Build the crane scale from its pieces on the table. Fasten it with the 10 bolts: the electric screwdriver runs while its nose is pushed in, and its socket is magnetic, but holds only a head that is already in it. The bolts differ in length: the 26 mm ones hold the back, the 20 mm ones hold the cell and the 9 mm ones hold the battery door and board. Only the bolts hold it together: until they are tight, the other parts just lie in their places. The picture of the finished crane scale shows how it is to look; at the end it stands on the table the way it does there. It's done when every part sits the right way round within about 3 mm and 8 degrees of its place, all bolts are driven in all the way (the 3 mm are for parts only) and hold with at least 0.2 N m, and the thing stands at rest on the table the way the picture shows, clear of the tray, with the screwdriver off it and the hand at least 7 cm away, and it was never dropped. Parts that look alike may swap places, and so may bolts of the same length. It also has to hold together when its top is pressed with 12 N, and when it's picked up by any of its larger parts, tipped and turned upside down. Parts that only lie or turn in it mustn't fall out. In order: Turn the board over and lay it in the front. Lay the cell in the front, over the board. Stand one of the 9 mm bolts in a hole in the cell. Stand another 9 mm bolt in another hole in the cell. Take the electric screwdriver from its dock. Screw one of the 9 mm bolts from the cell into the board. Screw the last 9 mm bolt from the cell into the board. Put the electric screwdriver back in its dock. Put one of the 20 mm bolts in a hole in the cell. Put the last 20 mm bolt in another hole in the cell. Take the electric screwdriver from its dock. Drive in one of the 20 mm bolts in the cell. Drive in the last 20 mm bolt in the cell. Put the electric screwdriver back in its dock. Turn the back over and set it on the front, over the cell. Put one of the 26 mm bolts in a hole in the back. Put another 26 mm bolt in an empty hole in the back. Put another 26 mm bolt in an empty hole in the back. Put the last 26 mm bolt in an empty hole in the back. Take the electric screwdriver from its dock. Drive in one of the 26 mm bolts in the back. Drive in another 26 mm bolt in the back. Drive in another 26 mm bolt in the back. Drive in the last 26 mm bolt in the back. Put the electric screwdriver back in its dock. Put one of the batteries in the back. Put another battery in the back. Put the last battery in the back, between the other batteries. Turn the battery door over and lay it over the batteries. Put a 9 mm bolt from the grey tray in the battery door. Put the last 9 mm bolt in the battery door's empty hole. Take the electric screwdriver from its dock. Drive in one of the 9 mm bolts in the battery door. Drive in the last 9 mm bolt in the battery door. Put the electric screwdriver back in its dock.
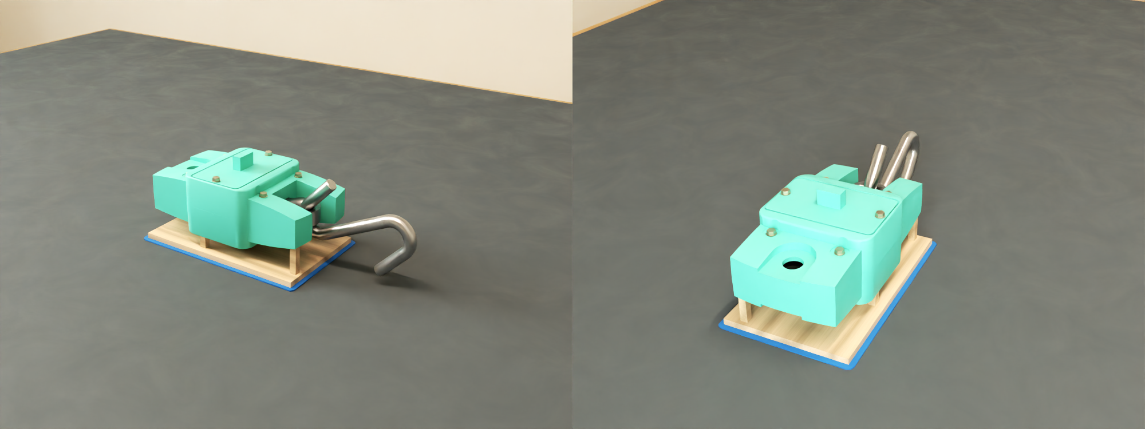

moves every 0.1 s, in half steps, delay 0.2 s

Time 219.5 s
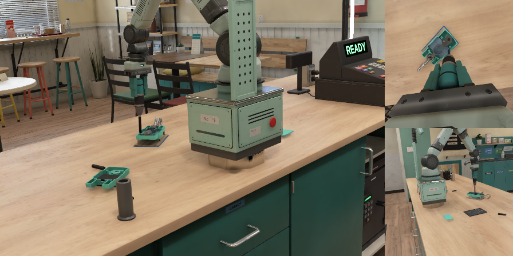C515 R448591722497600499430497428036e492470691

R503484499
hold
hold
hold
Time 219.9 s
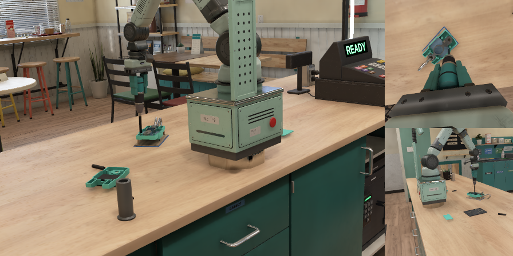C515 R448588722497600499430497428036e493469690

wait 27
R500496500
R500488500
R501478498
R506464494
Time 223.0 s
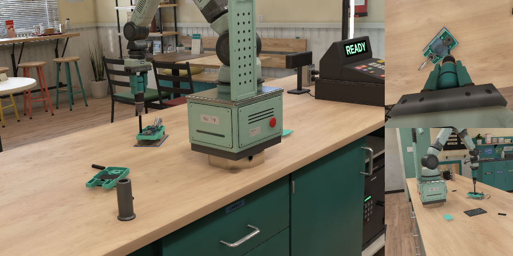C515 R448588722497600499430497428036e493468690

R515458488501500498500
R526468482501500496500
R537488475501500496500
R533504478
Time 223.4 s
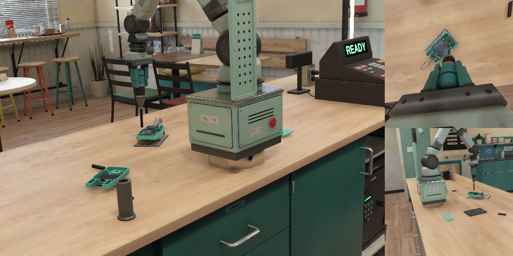C515 R450581720498600499430498428036e497465687

R522512487501500498500
R509512493
R503510497
hold
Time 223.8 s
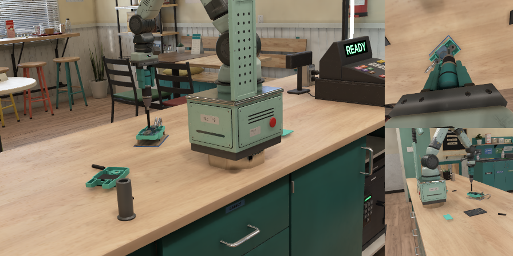C515 R456582716500600500430500428036e500462684

R500500500
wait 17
R500500500
hold
R502500501
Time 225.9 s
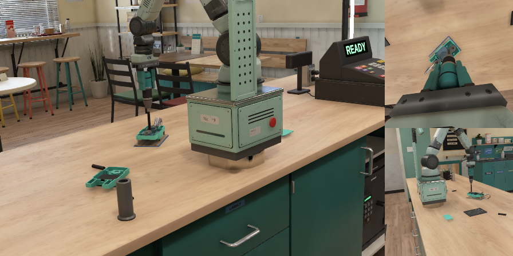C515 R456583716500600500430500428036e500463684

R502500501
R500502500
R497502501
R497502501
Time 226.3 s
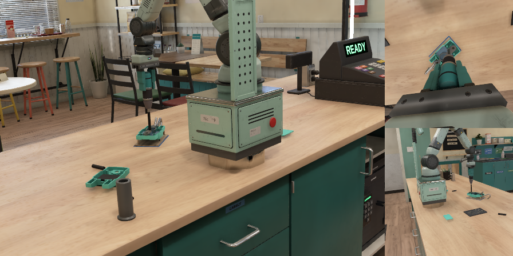C515 R457584716500600500430500428036e499463684

R498500499
R501498498
R501500496
R503500499
